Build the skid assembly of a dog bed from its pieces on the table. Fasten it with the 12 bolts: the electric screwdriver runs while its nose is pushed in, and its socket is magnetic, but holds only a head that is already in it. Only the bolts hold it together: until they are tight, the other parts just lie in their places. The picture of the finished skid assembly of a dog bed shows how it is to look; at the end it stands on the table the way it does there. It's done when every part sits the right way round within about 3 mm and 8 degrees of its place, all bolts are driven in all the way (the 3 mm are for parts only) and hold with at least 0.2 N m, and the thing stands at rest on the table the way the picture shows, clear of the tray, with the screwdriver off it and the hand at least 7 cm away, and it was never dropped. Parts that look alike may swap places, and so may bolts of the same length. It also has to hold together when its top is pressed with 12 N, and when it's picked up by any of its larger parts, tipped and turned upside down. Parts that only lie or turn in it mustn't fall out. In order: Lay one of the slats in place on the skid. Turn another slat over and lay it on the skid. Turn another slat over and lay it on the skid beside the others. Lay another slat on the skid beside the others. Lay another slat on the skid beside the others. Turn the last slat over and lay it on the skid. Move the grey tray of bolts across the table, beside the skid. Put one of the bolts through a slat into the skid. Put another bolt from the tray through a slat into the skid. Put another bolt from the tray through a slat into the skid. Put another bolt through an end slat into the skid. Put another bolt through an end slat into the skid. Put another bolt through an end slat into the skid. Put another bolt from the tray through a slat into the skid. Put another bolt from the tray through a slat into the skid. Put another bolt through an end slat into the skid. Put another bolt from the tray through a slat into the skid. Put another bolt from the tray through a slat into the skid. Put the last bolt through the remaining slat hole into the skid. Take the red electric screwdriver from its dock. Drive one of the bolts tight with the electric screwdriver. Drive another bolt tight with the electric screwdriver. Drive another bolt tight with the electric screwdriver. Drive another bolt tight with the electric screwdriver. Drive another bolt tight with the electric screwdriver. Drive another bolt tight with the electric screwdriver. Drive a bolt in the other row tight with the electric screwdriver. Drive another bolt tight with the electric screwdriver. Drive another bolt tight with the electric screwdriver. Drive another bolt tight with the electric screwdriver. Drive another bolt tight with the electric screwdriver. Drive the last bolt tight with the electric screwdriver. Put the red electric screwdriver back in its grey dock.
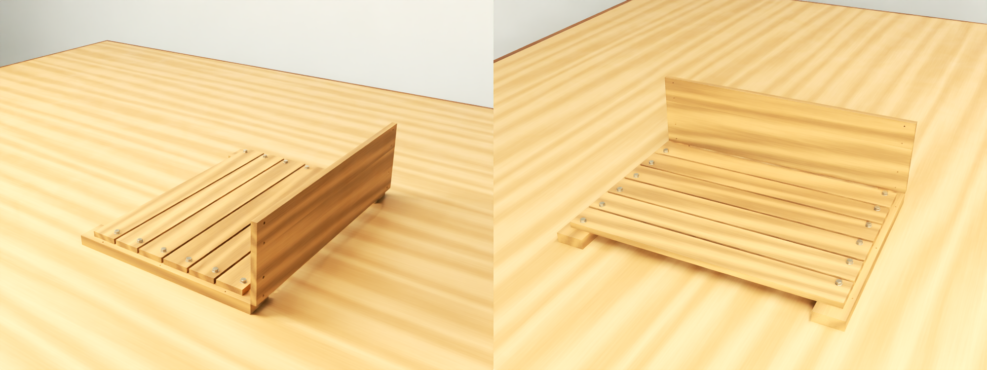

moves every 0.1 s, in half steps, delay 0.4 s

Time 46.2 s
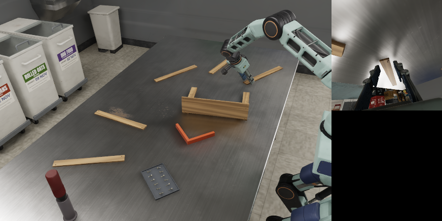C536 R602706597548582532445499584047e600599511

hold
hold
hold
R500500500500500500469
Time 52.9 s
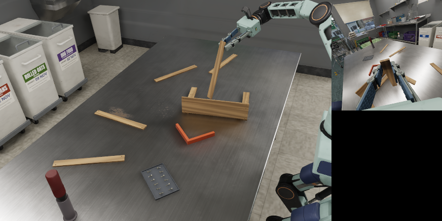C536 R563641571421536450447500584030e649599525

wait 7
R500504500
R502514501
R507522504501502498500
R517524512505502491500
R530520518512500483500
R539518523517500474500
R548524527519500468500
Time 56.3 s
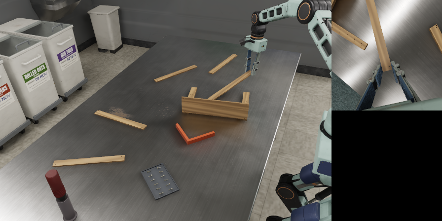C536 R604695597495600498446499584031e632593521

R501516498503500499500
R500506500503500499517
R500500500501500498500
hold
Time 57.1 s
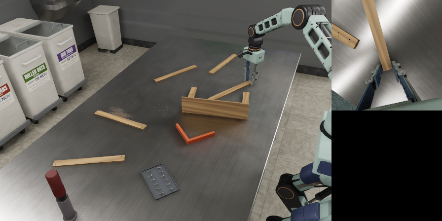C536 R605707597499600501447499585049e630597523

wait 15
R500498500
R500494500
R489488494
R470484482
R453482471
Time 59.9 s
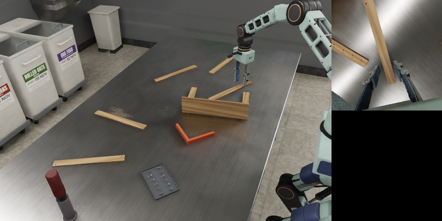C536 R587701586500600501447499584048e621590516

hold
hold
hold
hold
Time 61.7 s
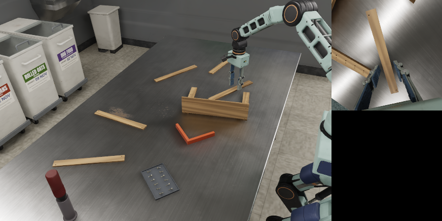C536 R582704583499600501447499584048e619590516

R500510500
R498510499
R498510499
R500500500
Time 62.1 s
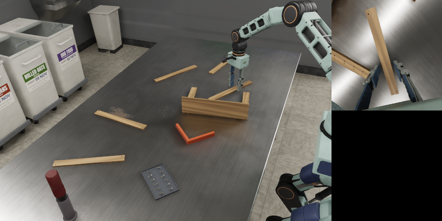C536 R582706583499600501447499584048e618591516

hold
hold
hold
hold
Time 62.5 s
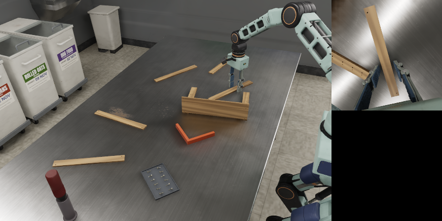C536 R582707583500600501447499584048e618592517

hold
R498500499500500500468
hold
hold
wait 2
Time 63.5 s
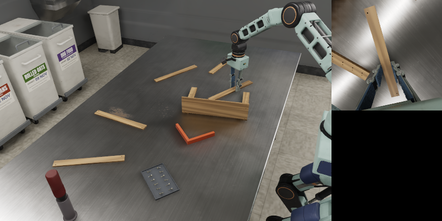C536 R582707583499600501446499584030e618592517

hold
hold
hold
hold
hold
hold
R500502500
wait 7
R500498500
R501488498
R496478492500504500500
R485474474496514499500
R473478455495524496500
R468482445493532496500
R466484438492536497500
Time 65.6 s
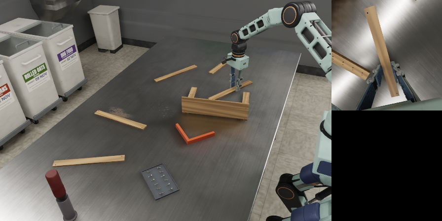C536 R582706583500600501446499584030e618591516

R464488437492536497500
R460488436492536499500
R462492437490536499500
R464492437490536499500
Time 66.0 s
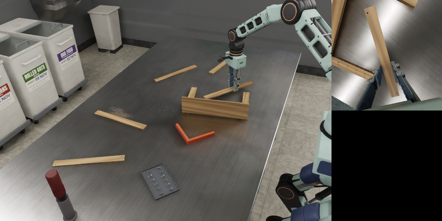C536 R577701574501600498461502592030e615586512

R463494435490536499500
R463494435491536501500
R464498437491534501500
R468504445493530502500
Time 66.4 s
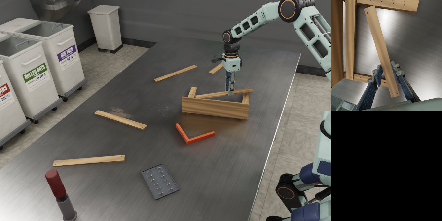C536 R569699561501600492488508599030e610581506

R473512455494524500500
R481518468496516501500
R489522482497508501500
R494518492
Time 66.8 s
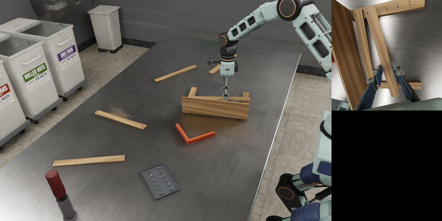C536 R560698545497599485517515597030e606577499

hold
hold
hold
hold
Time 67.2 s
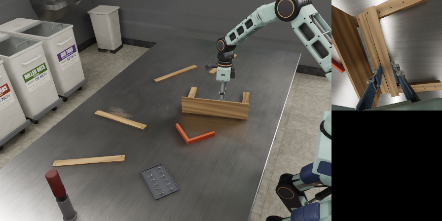C536 R557701540496599483527517595030e604578499

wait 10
R501500498
R501502498
R500502500
R500504500
hold
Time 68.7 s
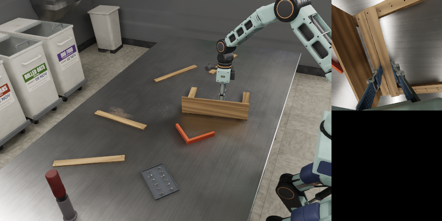C536 R557703539495598483527517595030e604578499

hold
hold
hold
hold
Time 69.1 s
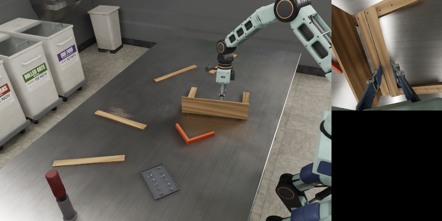C536 R557703539495598483527517595030e604578499

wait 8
R500500500500500500515
R500500500500500500507
hold
hold
hold
hold
hold
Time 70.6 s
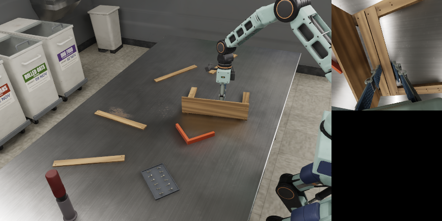C536 R557703539495598483527517595038e604578499

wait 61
R499496502
R501488503
R503474505
R504454512
R505436516
R503418518
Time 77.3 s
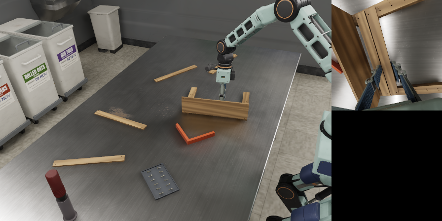C536 R557702539495598483527517595037e604578499

R496410513501500503500
R480414504503502505500
R460424493503504509500
R435442480508504515500
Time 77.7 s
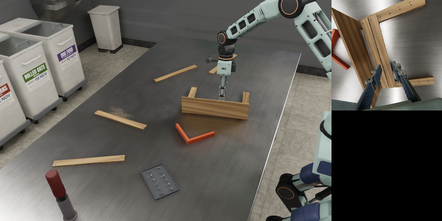C536 R557689542495599484527517595037e607573496

R417462472511506518500
R404480466511508518500
R399494466512508521510
R399504468514508522500
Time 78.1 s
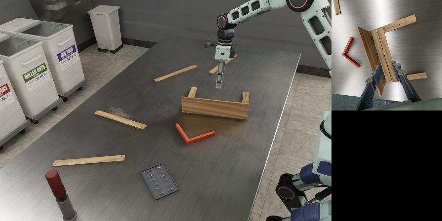C536 R552674542490599486528516595037e610568492

R399508468514508522500
R399510468514508522500
R401514467514508522500
R402522465514508522500
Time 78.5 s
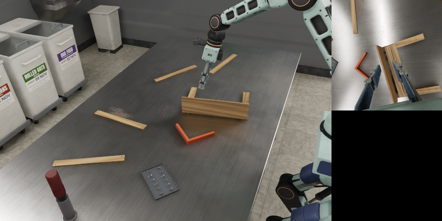C536 R528670534473596498531511594047e606564484

R400528464514508522500
R399530466514510522500
R399532466514510522500
R403536468515510520500
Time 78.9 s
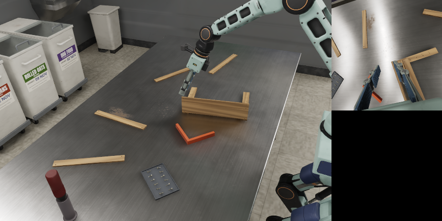C536 R509673528461592508535507593047e602565480

R406542466515510520500
R410548468515508520500
R418552473515508518500
R429558474514508515500
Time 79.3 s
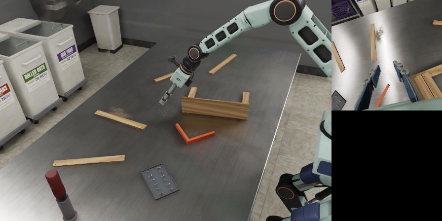C536 R488679520448584519540504591047e590571475

R441560476510506514500
R458556486507504511500
R474550496506504506500
R488538498503502503500
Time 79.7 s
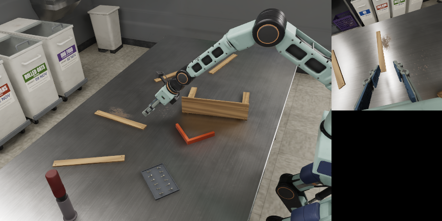C536 R467691513439573532546500589047e572586461

R498524499
R503510505
hold
hold
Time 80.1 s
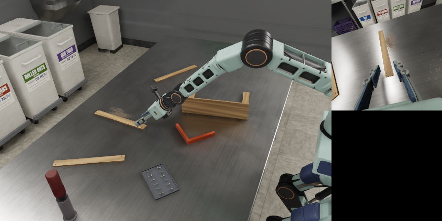C536 R461702510437569536548499587047e565597456

hold
hold
hold
hold
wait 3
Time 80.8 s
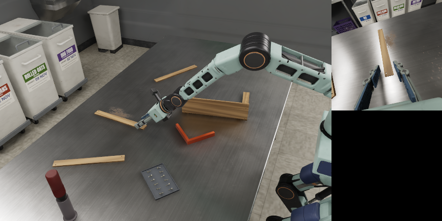C536 R461703511436568536549500587047e565598457

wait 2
R500504500
R501508503
R499510502
R499510502
R500510500
R502510501
R500510500
R500510500
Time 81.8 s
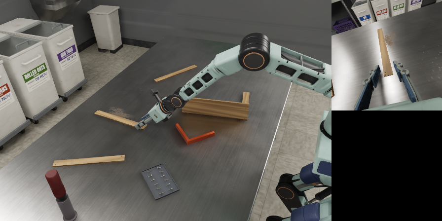C536 R461704511436568536549500587047e564598457

R500510500
R500500500
hold
hold
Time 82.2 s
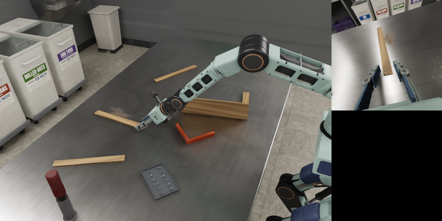C536 R461707511436568536548500587047e564600458

hold
hold
hold
hold
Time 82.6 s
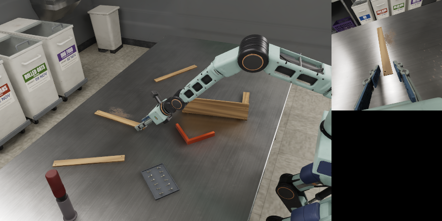C536 R461707511436568536549500587047e564600458

hold
R499500502500500500490
R499500502500500500490
R500500500500500500469
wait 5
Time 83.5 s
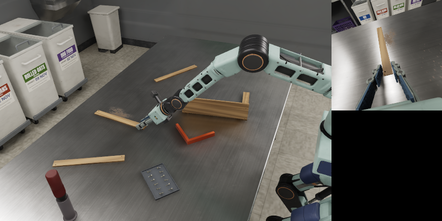C536 R461706511436568536548500587031e564600458

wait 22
R500496500
R500486500
R504468501501500498500
R513448498497496495500
R527432496495494490500
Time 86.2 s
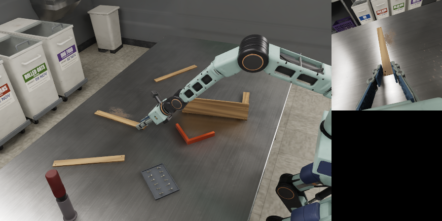C536 R461706511436569536549500587030e564600458

R540422499492490485500
R550420496490488480500
R561418495489484477500
R569420489488482473500
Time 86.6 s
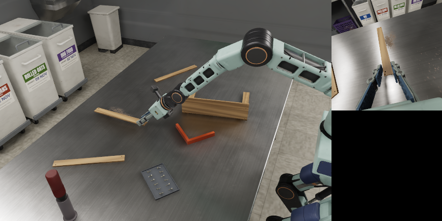C536 R463698511438570534547499588030e566595458

R574424487489482471500
R575428485489480469500
R574434487490480467500
R573438491492482468500
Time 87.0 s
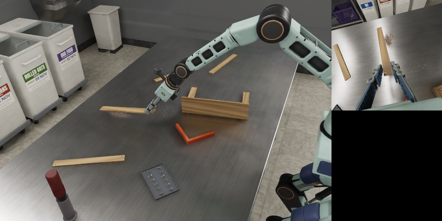C536 R476679509448583521537499593030e581575464

R575440489492482468500
R580442489494480466500
R579448491494480466500
R577452492496480467500
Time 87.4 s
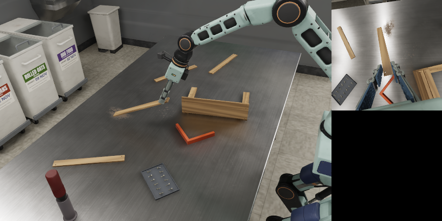C536 R492665507466594509523499597030e590567465

R577454492496480467500
R577456492499482466500
R577456492499482464500
R575458489501480465500
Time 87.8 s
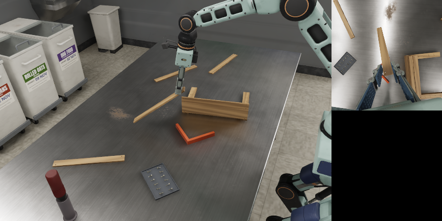C536 R509653505488599502508499600030e594564465

R578460488501480466500
R578462488503480467500
R577466490505482466500
R577468492505482466500
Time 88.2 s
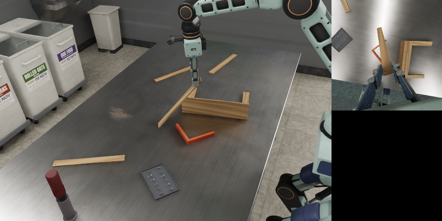C536 R525644503513599502494499600030e595562464

R578468494505480466500
R578470494507480466500
R574476493509482467500
R577480492511482466500
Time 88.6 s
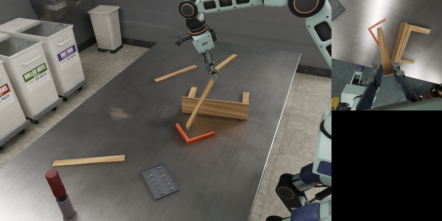C536 R542636501535593508480499598030e598560460

R577482492511480468500
R577488490513480468500
R577496492513482468500
R575508491514482471500
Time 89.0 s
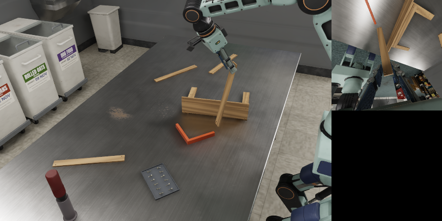C536 R558631499554582520466499594030e602556456

R568520491513484473500
R556532491511486479500
R538542494508490484500
R524540498503494491500
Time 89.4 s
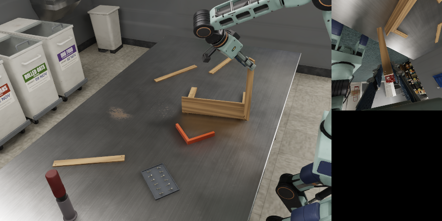C536 R572629498565568534454499589030e606553452

R510530501501498496500
R502520501
hold
hold
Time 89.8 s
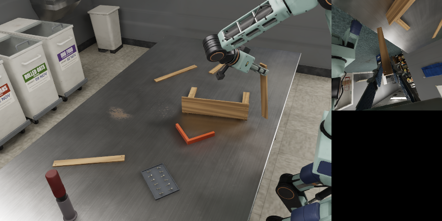C536 R583638496570555546445500584030e607552449

hold
hold
hold
hold
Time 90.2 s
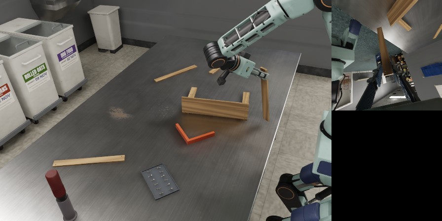C536 R584640496570554546445500584030e606553449

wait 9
R500508500
R498520499
R488526492496500505500
R474524483491500514500
R460520474486500523500
R448524468482500530500
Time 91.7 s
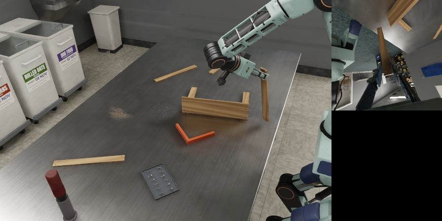C536 R584642496570554546445500584030e605554449

R442532464478500533500
R444540465478500533500
R446550465478500535500
R446558465478500535500
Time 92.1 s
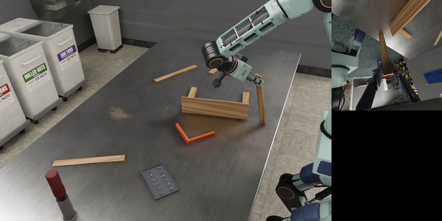C536 R577645492564565542446499584031e605553449

R448568468477500532500
R451576471477500532500
R458582475479500531500
R453576471481500532500
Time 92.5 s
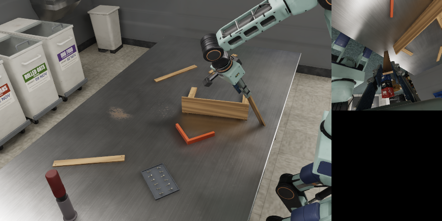C536 R562653482544585530445499584031e608552449

R458578475482500528500
R465582480483500526500
R470584482485500525500
R474584483489500521500
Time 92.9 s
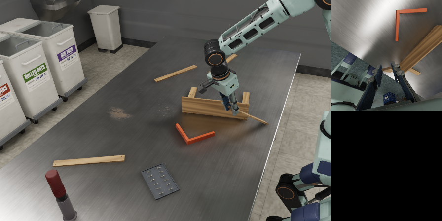C536 R553667476527595518446500584031e607553451

R479582487490500518500
R484574490491500514500
R490564492494500511500
R493554496496500507500
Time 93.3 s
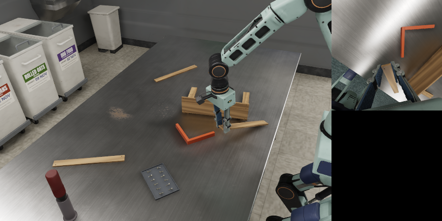C536 R545687471508599506446499584031e601557456

R496544499
R498534499499500504500
R500522500499500504500
R500510500499500504516
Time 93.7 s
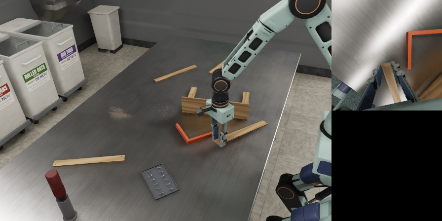C536 R543700470502600502446499584031e596561459

R500502500499500502500
hold
hold
hold
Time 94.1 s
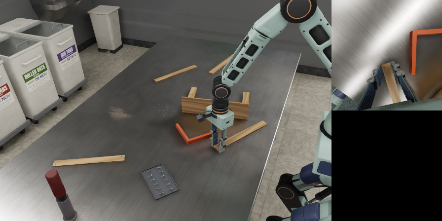C536 R542707470500600501446499584034e591564461

hold
hold
hold
hold
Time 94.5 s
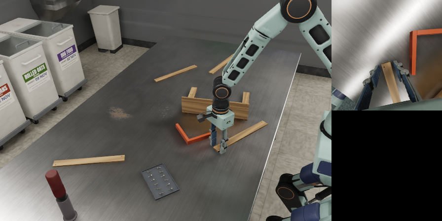C536 R543707470500600501446499584047e592564461

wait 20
R500498500
R500494500
R505488504
R524484516
R547482530
R562482542
R571484547
R576488549
